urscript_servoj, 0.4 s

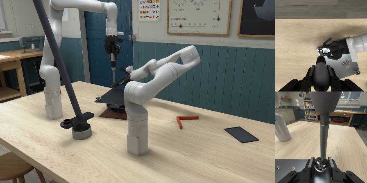R joints -6 77 -68 85 1 33 89, 455 166 143, -30 85 -44, 94 34 1, 34. L joints 6 17 -22 82 7 82 -28, 452 176 341, 0 1 -100, 0 -100 -1, 31. Camera -679 -907 599, 75 58 -31, 61 -79 -2
servoj([-0.0989, 1.3511, -1.1786, 1.4786, 0.0171, 0.5831, 1.5477]) # right
rq_move(153) # right
servoj([0.1000, 0.2891, -0.3835, 1.4337, 0.1178, 1.4379, -0.4871]) # left
rq_move(164) # left

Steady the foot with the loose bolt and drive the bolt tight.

servoj([-0.1002, 1.3592, -1.1779, 1.4843, 0.0196, 0.5747, 1.5527]) # right
rq_move(183) # right
servoj([0.0972, 0.2816, -0.3835, 1.4523, 0.1155, 1.4253, -0.4863]) # left
rq_move(193) # left
